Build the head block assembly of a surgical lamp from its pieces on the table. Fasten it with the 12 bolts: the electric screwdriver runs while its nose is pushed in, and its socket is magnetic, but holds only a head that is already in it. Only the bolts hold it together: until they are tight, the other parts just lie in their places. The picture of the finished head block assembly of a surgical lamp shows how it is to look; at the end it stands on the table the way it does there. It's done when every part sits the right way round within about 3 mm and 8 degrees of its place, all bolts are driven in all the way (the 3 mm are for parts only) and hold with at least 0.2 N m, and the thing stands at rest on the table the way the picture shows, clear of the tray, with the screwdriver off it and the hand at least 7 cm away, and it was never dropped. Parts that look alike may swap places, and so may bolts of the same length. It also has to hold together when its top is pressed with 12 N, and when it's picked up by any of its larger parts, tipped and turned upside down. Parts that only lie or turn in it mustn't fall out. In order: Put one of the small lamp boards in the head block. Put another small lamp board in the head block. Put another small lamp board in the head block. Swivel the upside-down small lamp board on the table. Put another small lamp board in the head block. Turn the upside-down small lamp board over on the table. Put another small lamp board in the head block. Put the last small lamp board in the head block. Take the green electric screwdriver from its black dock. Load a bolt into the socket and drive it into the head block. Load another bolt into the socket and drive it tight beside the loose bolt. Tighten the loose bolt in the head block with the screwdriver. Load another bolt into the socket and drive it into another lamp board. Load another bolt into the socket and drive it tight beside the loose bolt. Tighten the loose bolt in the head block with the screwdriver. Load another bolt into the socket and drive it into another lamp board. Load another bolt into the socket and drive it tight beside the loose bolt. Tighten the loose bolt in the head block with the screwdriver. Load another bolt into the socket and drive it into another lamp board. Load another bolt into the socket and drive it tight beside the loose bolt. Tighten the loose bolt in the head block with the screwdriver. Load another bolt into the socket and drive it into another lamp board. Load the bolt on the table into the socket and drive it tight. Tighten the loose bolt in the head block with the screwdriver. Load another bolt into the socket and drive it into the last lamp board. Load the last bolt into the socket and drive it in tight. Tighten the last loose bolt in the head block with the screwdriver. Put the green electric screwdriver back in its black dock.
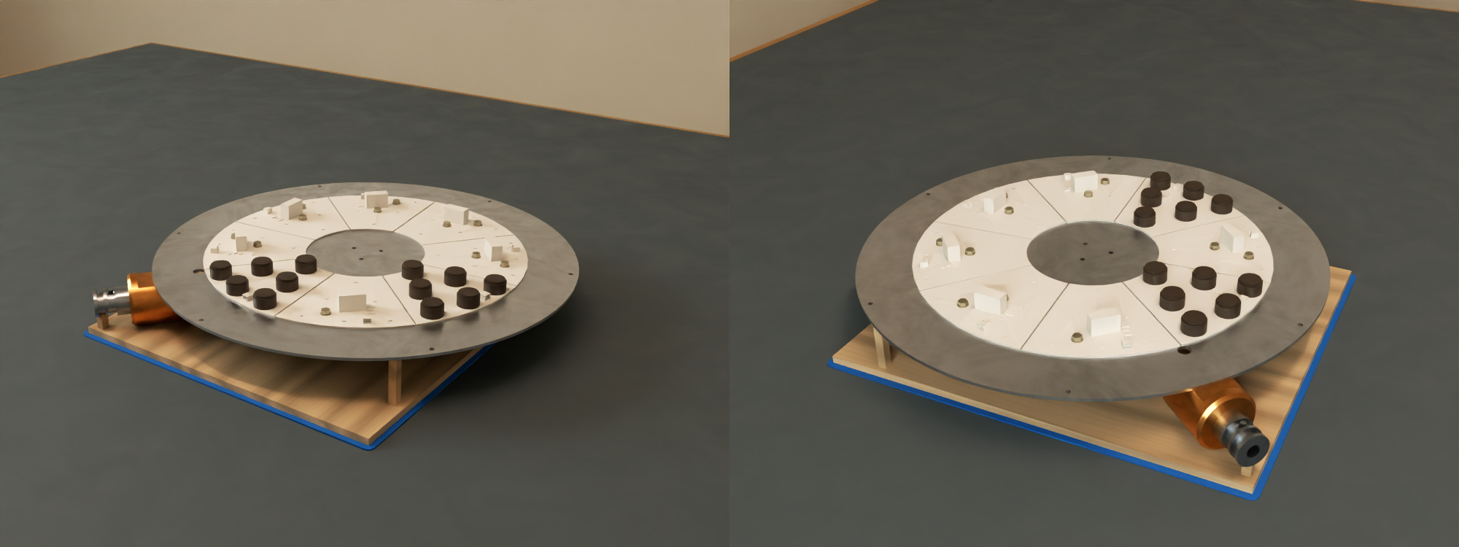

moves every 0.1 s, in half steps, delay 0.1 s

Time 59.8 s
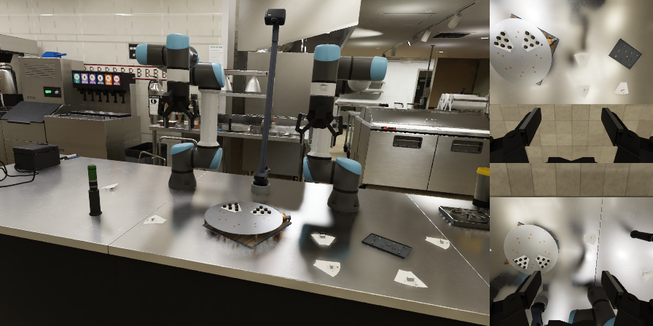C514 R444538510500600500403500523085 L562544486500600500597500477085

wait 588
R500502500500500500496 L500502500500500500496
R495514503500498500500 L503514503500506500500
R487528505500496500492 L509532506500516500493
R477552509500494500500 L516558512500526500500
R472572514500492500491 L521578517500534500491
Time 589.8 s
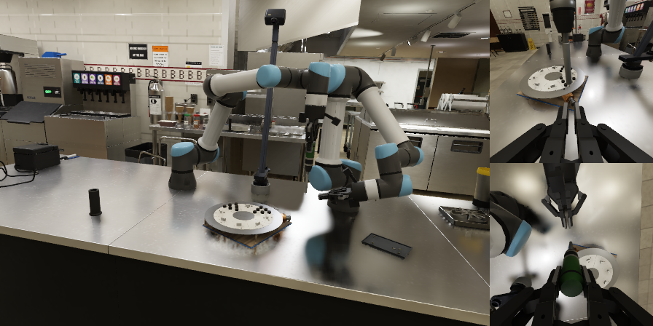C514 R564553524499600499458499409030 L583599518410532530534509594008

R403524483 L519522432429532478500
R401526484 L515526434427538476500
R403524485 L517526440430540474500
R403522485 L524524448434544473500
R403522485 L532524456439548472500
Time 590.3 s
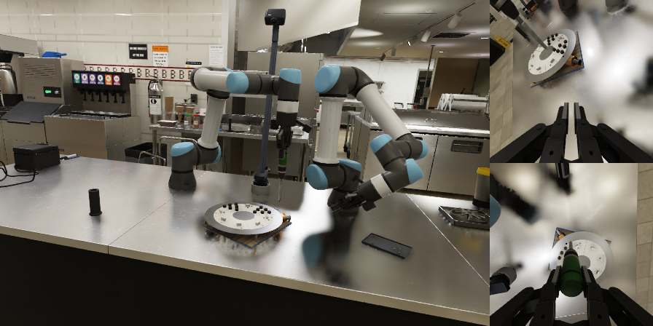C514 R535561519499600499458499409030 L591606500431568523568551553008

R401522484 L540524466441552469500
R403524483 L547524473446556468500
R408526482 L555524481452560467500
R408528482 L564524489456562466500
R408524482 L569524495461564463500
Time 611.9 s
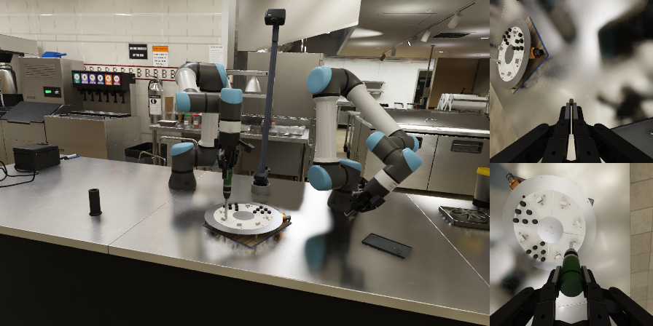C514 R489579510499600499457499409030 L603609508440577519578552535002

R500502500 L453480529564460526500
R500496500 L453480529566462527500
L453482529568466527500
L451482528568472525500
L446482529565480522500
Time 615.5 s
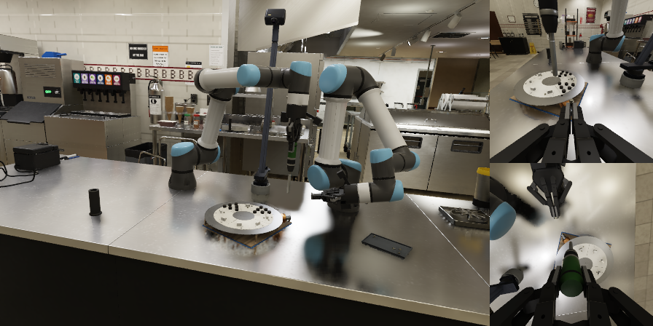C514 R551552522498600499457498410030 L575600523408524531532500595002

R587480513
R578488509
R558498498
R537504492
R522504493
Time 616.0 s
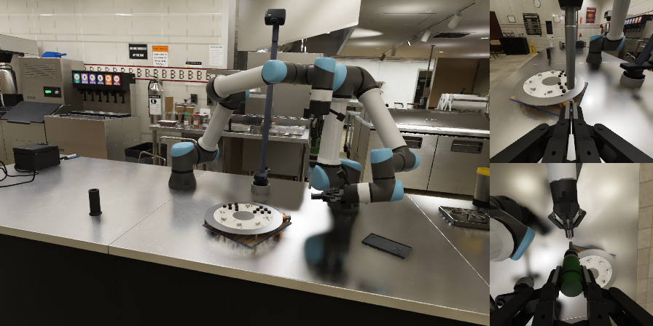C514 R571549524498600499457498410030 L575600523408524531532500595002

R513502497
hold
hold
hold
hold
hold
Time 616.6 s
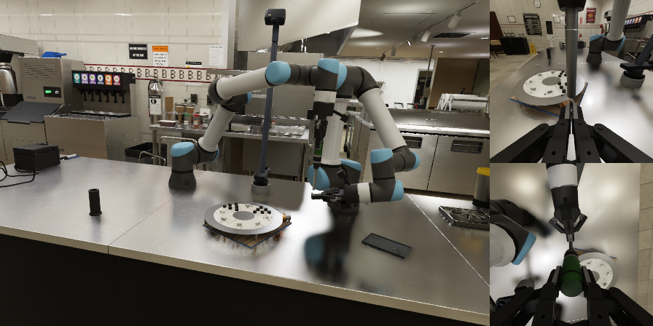C514 R573549524499600499457498410030 L575600523408523531532500595002

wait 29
R500500500
R496506501
R493512503
R493514503
R498510502
R504502499
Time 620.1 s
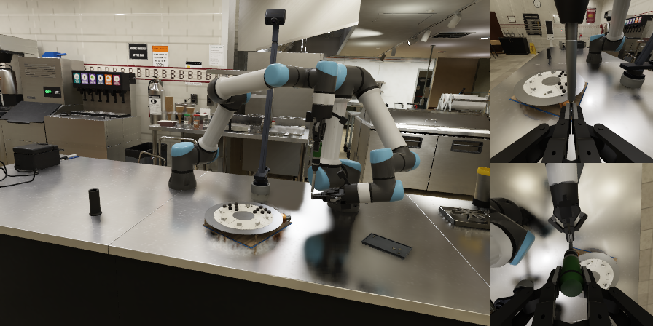C514 R572552524498600499457498410030 L575600523408523531532500595002

R506500499
R503500503
R497500505
R494500501
R495500497
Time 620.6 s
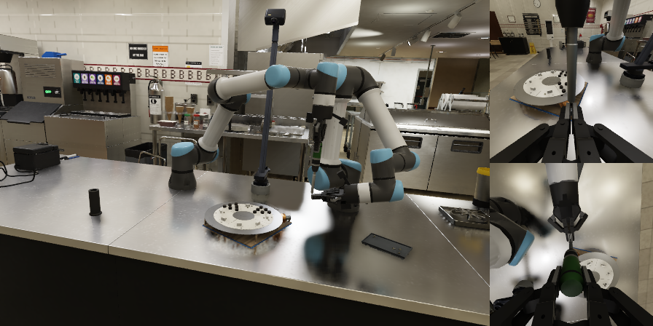C514 R573552524498600498458497410030 L575600523408524531532500595002

R499502494
R505502495
R506500499
R503500505
R499500504
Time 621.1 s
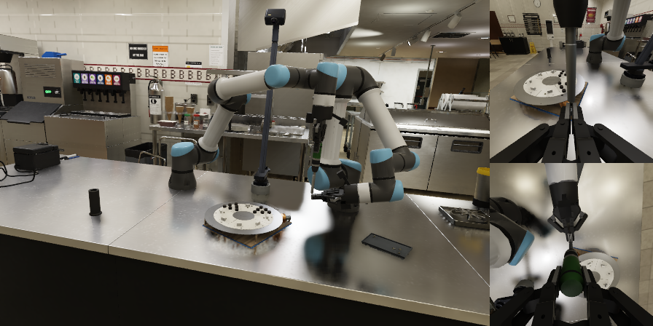C514 R573552524498600499457498410030 L575600523408524531532500595002

R498500502500494498500
R498502498500470498500
R500502498500444500500 L500498500
R502504498500420500500
R502504498500404500500
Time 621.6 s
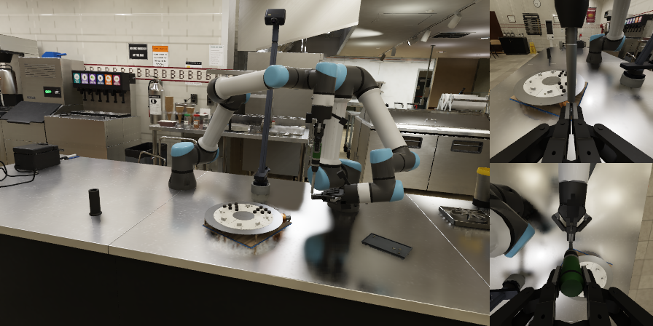C514 R572552524499600499478498402030 L575600523408524531532500595001

R502502498500400498500
R500500498500400498500
R502500498498410498500
R502500500498436498500
R502500500498494498500
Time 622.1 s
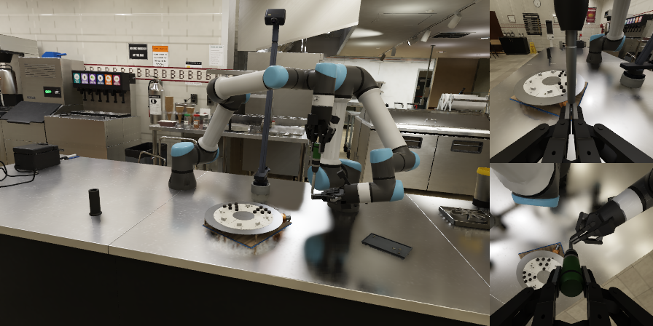C514 R573553524500600499567499426030 L575600523408524531532500595002

R502500500498550498500
R502500500500580498500
R502500500500586498500
R500500500498580498500
R500500500498564498500
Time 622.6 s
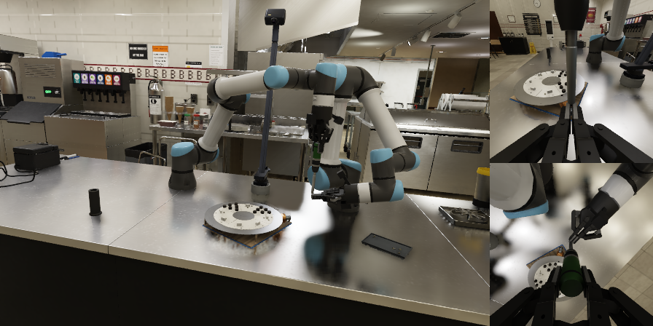C514 R573553524499600499528499404030 L575600523408524531532500595002

R500500498500536498500
hold
hold
hold
hold
hold
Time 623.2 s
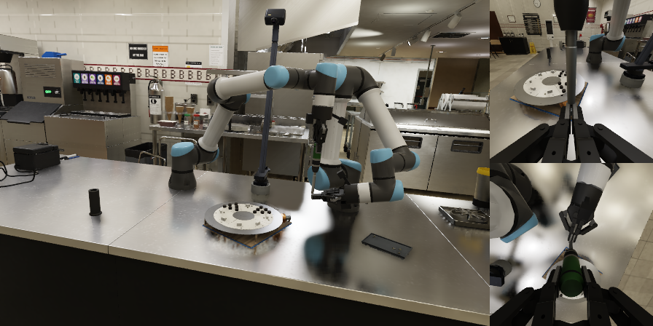C514 R573553524499600499498499400030 L575600523408524531532500595001

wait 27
L500500500500500500503
hold
R496498501 L504498499
R481492504 L517496496
R462492504 L538494488500500498500
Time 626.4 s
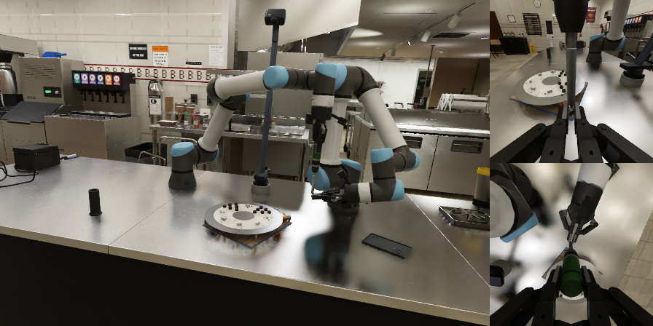C514 R572553524500600499498499400030 L576600523408524531532500595008

R441502499 L560496478501498488500
R422512491 L574504469500498473500
R413518487 L580516460501496457500
R409520486 L584526455502492445500
R403520483 L587532449499490438500
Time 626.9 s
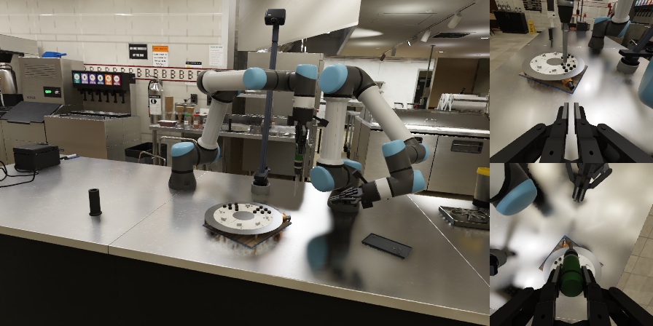C514 R550557522500600499498499400030 L597603514417549527526491596008

R401520482 L587532448498488436500
R403520485 L589530448498484436500
R407520486 L587528449495482438500
R407520484 L589530450493482437500
R409522484 L589528450491482439500
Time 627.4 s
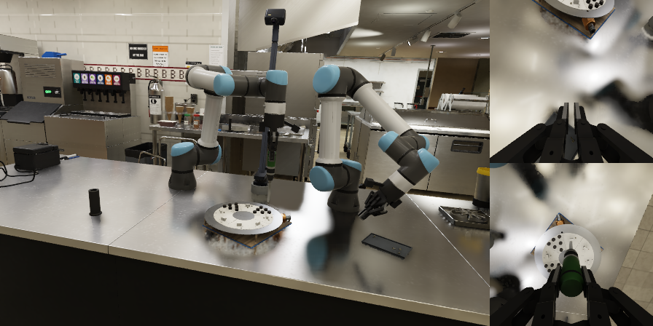C514 R524563517500600499498499400030 L621611500454587517504483598008

R409524484 L587528449487480438500
R405524483 L586530451485480439500
R408522482 L577532458485480446500
R409522484 L561536466487484456500
R417520486 L533536483491492474500
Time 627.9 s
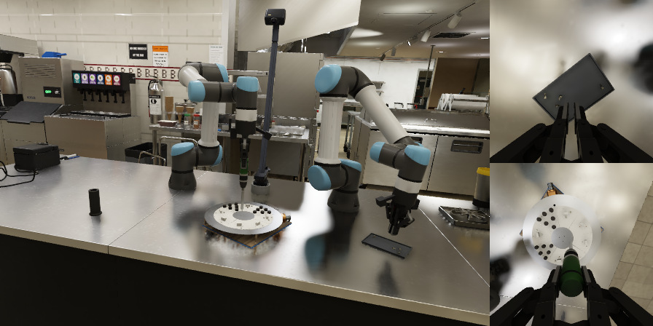C514 R501569513500600499498499400030 L641618489495600504483495598008

R426516490 L511534494
R444512492 L500526498
R462506496 L498514500
R476504497 L500506500
R486502497
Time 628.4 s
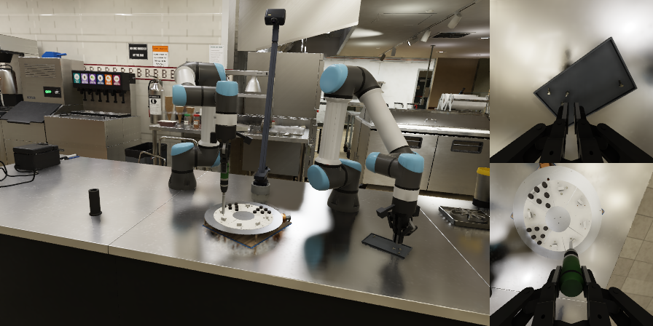C514 R485573510500600499498499400030 L644625487503600501480499598008

R494500499
hold
hold
hold
hold
hold
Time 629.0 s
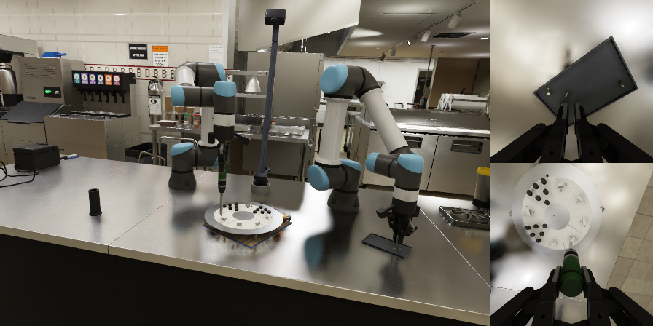C514 R484573510500600499498499400030 L644625487503600501480499598008

hold
hold
hold
hold
hold
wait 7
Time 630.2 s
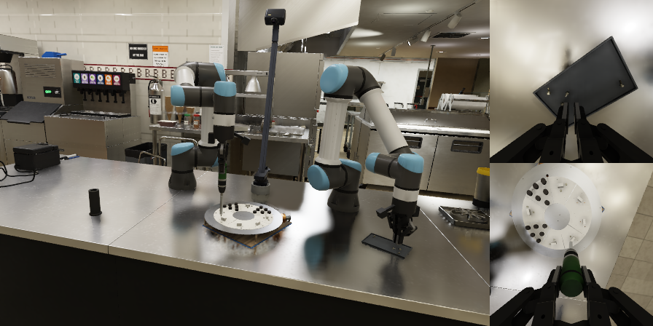C514 R484573510500600499498499400030 L644625487503600501480499598008

hold
hold
hold
hold
hold
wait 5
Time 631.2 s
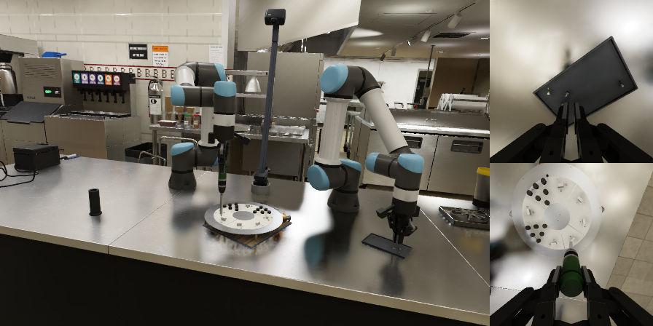C514 R484573510500600499498499400030 L644625487503600501480499598008

hold
hold
hold
hold
hold
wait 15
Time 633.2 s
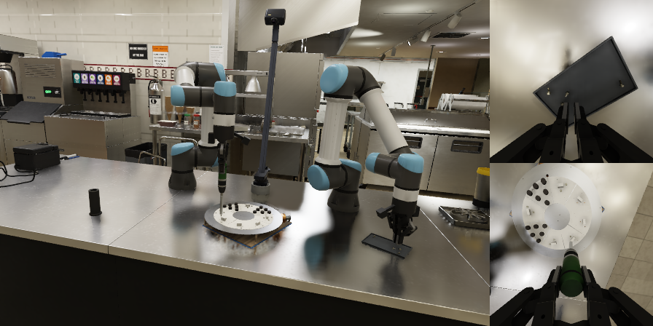C514 R484573510500600499498499400030 L644625487503600501480499598008

hold
hold
hold
hold
hold
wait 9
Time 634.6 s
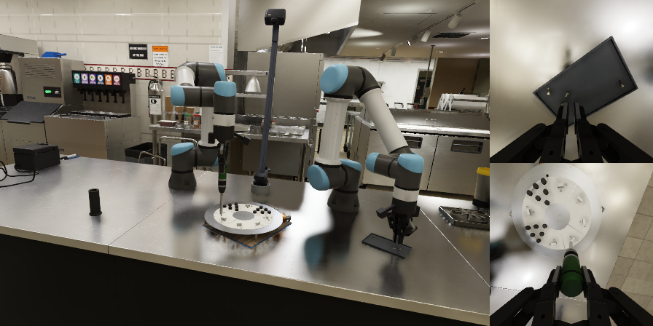C514 R484573510500600499498499400030 L644625487503600501480499598008

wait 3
L498504500
L498514502500498500500
L497518503
L498516502
L494508499
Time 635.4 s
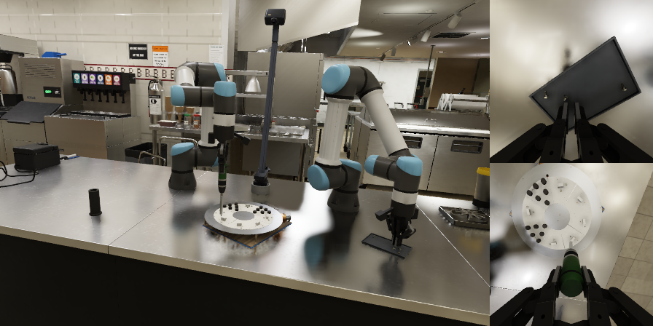C514 R484573510500600499498499400030 L643628488503600501480499598008

L490504498
L488500497
L486500499
L486500499
L488500497
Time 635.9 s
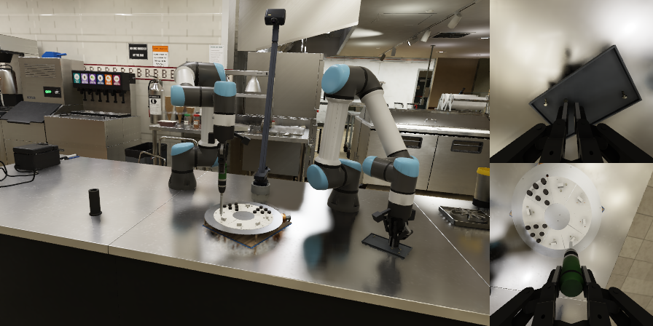C514 R484573510500600499498499400030 L640628487503600501480499598008

L493496496
L499488496500504500500
L506484493500508500500
L506486491500510500500
L506490491500510500500
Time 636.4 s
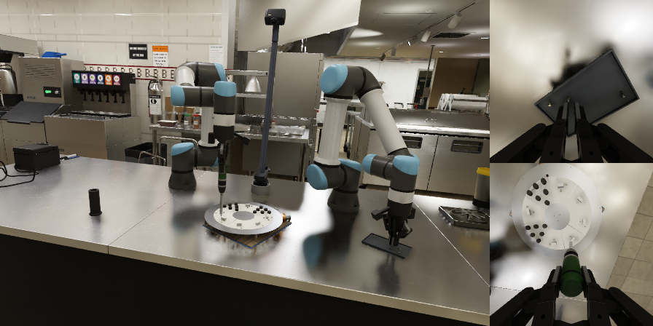C514 R484573510500600499498499400030 L640626486503600501485499599008

L504494493500508500500
L503496495500506500500
hold
L500500500
hold
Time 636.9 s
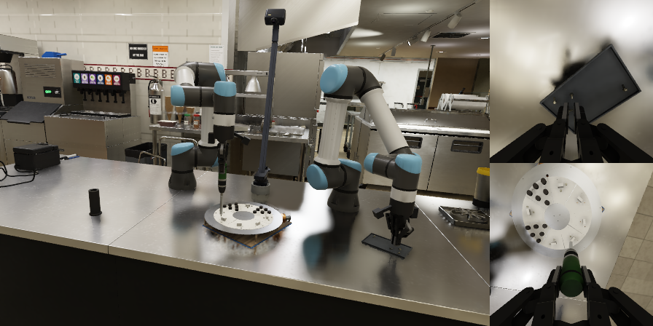C514 R484573510500600499498499400030 L640625485503600501489499599008

hold
hold
hold
hold
hold
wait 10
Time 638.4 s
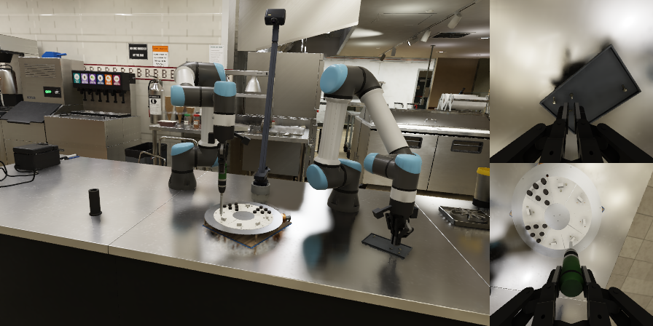C514 R484573510500600499498499400030 L640625485503600501489499599008

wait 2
L500508500500492500500
L500516502500484500500
L499518504500484500500
L499516504500490500500
L500514502
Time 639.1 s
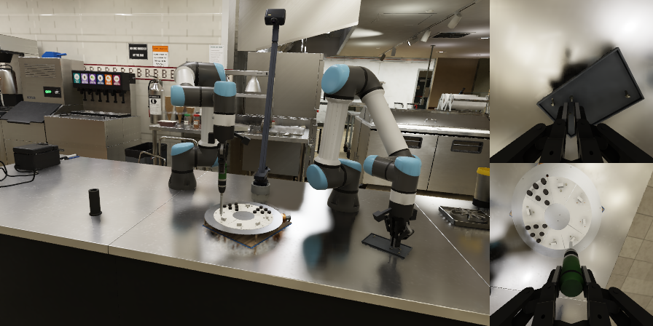C514 R484573510500600499498499400030 L640627485503600501480499598008

L500512500500498500500
hold
hold
hold
hold
hold
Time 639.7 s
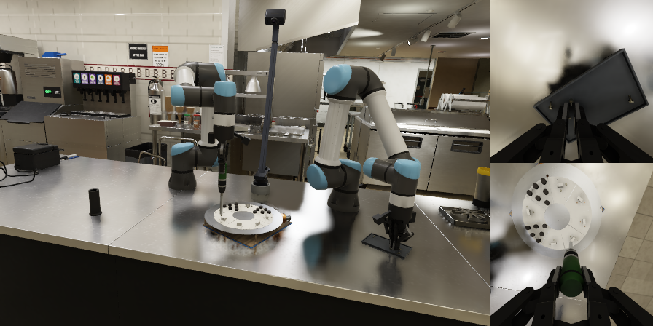C514 R484573510500600499498499400030 L640629485503600501478499598008

hold
hold
hold
hold
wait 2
L500502500500500500495
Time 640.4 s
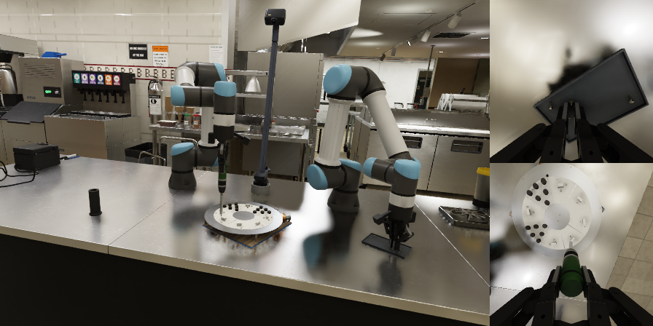C514 R484573510500600499498499400030 L640629485503600501478499598008

hold
hold
hold
hold
hold
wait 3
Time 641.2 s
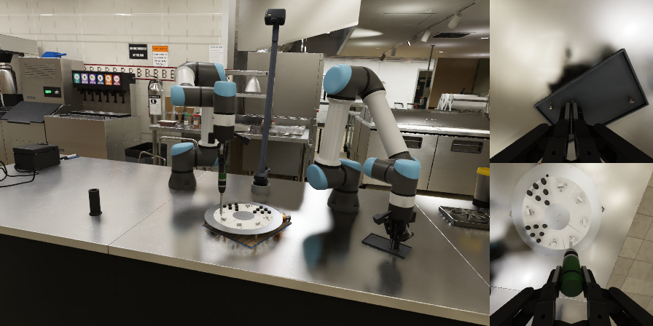C514 R484573510500600499498499400030 L640629485503600501478500598002

hold
hold
hold
hold
hold
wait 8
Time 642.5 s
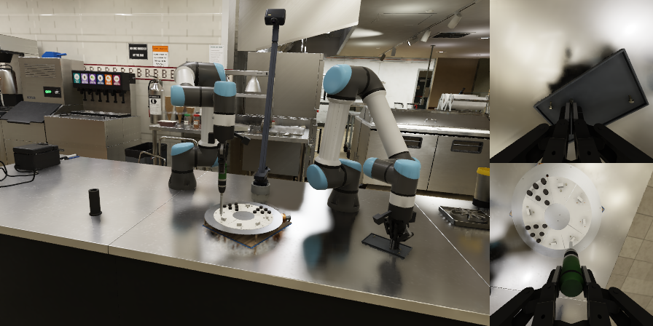C514 R484573510500600499498499400030 L640629485503600501478500598002

hold
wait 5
L500492500
L500476500
L493452505501502506500
L479432512503506515500
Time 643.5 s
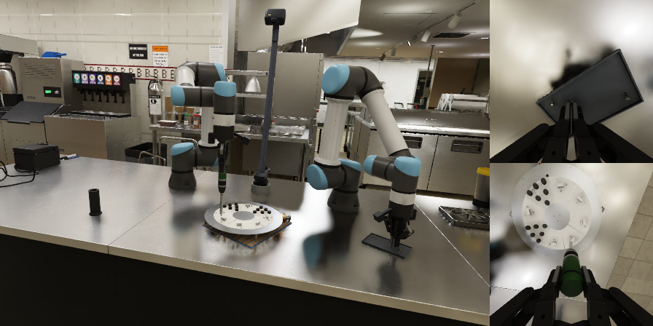C514 R484573510500600499498499400030 L640626485503600501478499598002

L455432527508512528500
L429454546515518544500
L412470554514522556500
L410472554511524560500
L412472554511522562500
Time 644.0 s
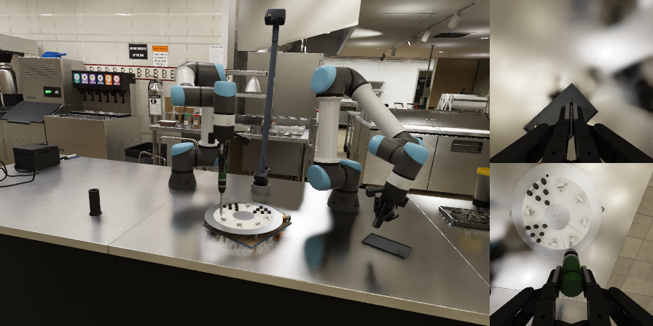C514 R484573510500600499498499400030 L623613496469594511496487599002

L415472553509520563500
L413474552507518563500
L413474552505518562500
L413474552502516564500
L413472551500514566500
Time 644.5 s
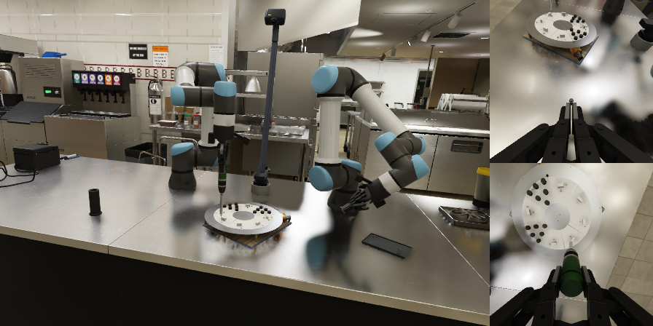C514 R484573510500600499498499400030 L599606510427564525522488597002

L416474547500510557500
L421478544500506547500
L435486535499504533500
L453494520
L469498512
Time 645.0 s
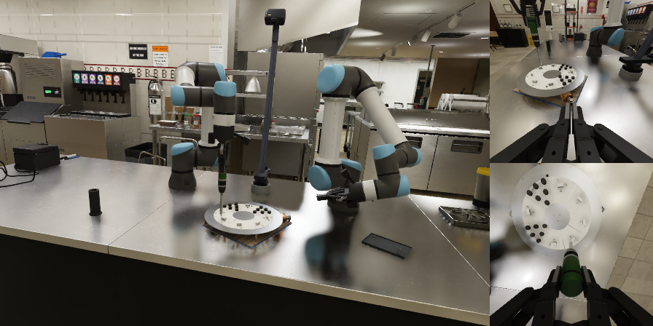C514 R484573510500600499498499400030 L579600521410530531532500595002

L480498508
L491500504
hold
hold
hold
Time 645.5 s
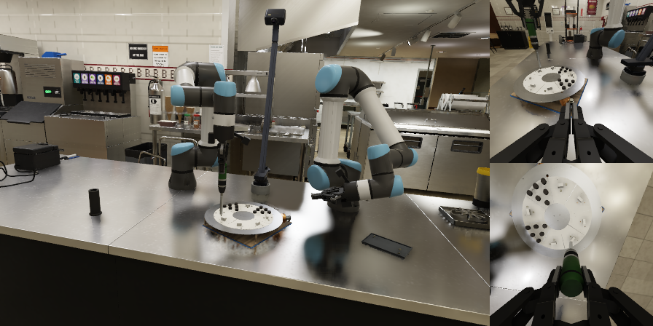C514 R484573510500600499498499400030 L575600523409530530532500595002

hold
hold
hold
hold
hold
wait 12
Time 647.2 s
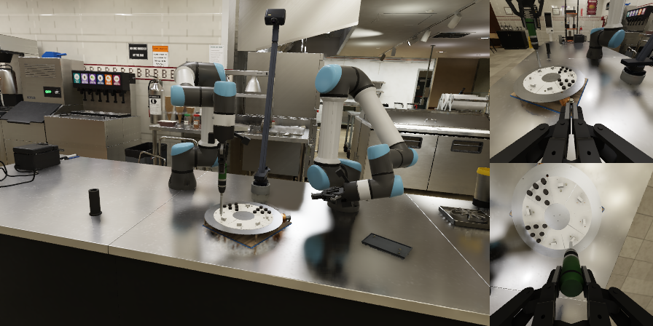C514 R484573510500600499498499400030 L575600523409530530532500595002

hold
hold
hold
hold
hold
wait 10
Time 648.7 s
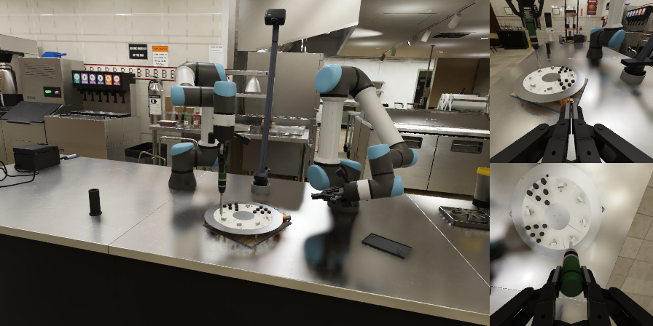C514 R484573510500600499498499400030 L575600523409530530532500595002

hold
hold
hold
hold
hold
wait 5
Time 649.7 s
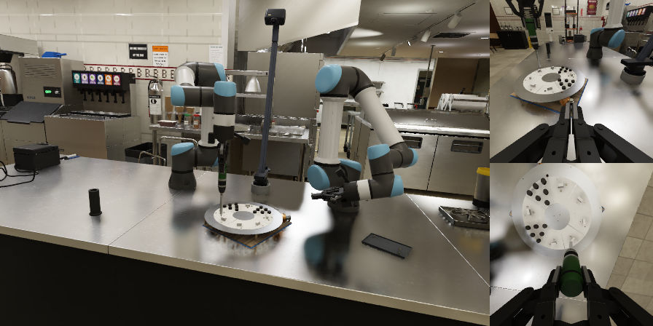C514 R484573510500600499498499400030 L575600523409530530532500595002

hold
hold
hold
hold
hold
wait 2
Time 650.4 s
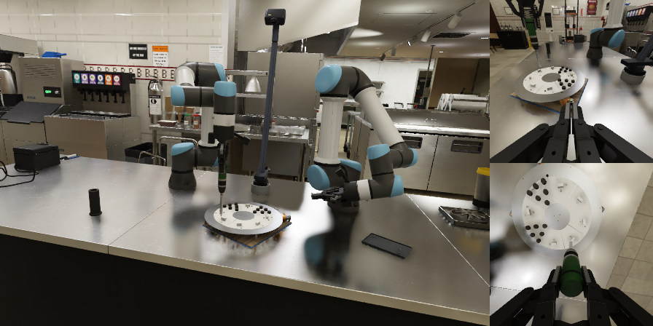C514 R484573510500600499498499400030 L575600523409530530532500595002

hold
hold
hold
hold
hold
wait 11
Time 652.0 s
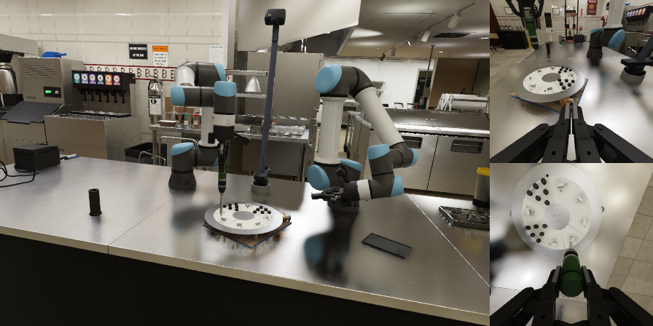C514 R484573510500600499498499400030 L575600523409530530532500595002

hold
hold
hold
hold
hold
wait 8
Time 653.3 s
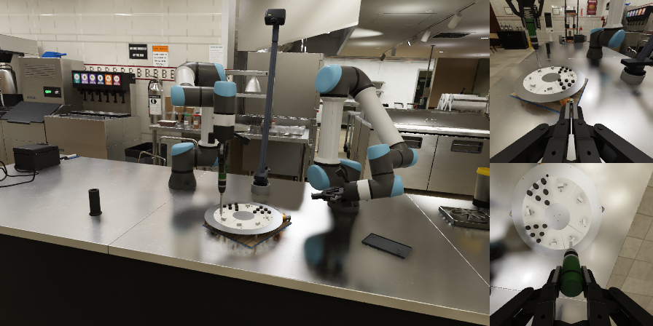C514 R484573510500600499498499400030 L575600523409530530532500595002

hold
hold
hold
hold
hold
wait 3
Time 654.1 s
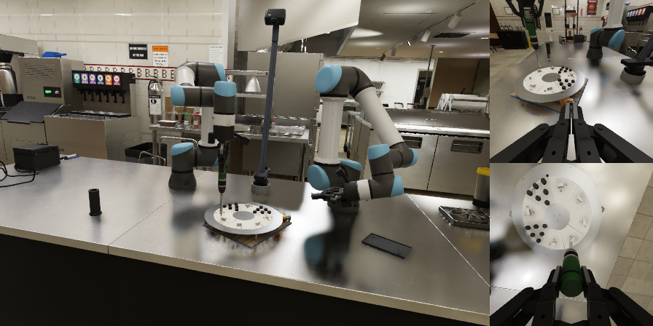C514 R484573510500600499498499400030 L575600523409530530532500595002

hold
hold
hold
hold
hold
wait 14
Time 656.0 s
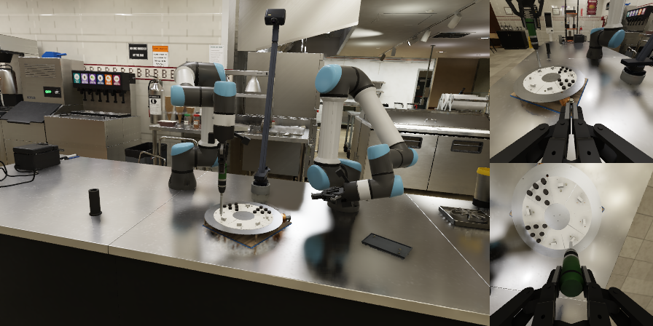C514 R484573510500600499498499400030 L575600523409530530532500595002

hold
hold
hold
hold
hold
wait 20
